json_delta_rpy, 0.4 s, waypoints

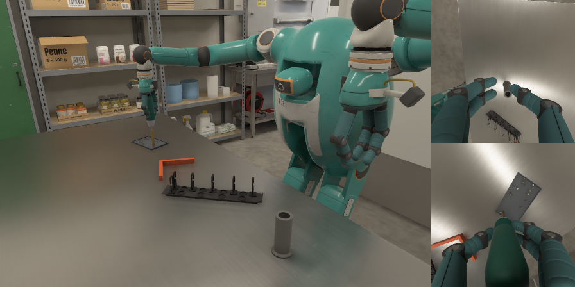R 468 -482 915, -3 0 -100, -64 -77 2, 26, tips 0 -22 144, 12 21 146, -12 21 146. L 425 433 1041, 0 0 -100, 100 0 0, 22, tips 0 20 145, 12 -19 147, -12 -18 146. Base. Camera 883 732 1259, -48 -80 -36, -85 52 -2

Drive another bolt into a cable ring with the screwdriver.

{"right": {"position": {"x": 0.3, "y": -0.5, "z": -3.9}, "rotation": {"roll": 0.0, "pitch": 0.0, "yaw": 4.9}, "grip": 0.09, "thumb": {"thumb_x": 0.0, "thumb_y": 24.1, "thumb_z": -11.0}, "index": {"index_x": 0.0, "index_y": -20.4, "index_z": -7.0}, "middle": {"middle_x": 0.0, "middle_y": -20.7, "middle_z": -7.7}}, "left": {"position": {"x": -0.7, "y": -0.3, "z": 0.0}, "rotation": {"roll": 0.4, "pitch": 0.3, "yaw": 0.1}, "thumb": {"thumb_x": 0.0, "thumb_y": -0.8, "thumb_z": 0.0}, "index": {"index_x": 0.0, "index_y": 0.3, "index_z": -0.1}, "middle": {"middle_x": 0.0, "middle_y": -0.1, "middle_z": 0.0}}, "base": {"forward": 0.2, "left": 1.1, "turn_left": 0.0}}
